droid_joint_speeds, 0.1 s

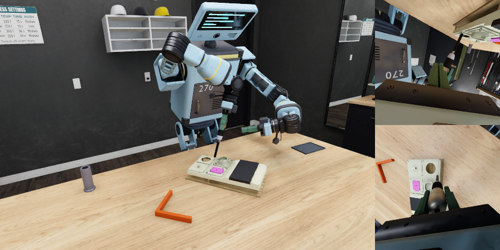R joints 133 19 -125 117 -82 75 42, 390 -142 952, 3 -31 -95, -73 64 -23, 34. L joints 77 10 -70 54 -46 93 81, 429 -42 929, -70 -69 -20, 70 -71 1, 2. Torso joints 462. Base. Camera 1203 -731 1294, -85 42 -31, 46 89 -5

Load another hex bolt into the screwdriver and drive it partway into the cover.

[-0.11, -0.56, -0.02, -0.34, 0.14, 0.33, 0.17, 1.00, 0.00, -0.01, 0.00, -0.02, 0.00, 0.00, 0.00, 1.00, 0.000, 0.000, 0.000, 0.00]
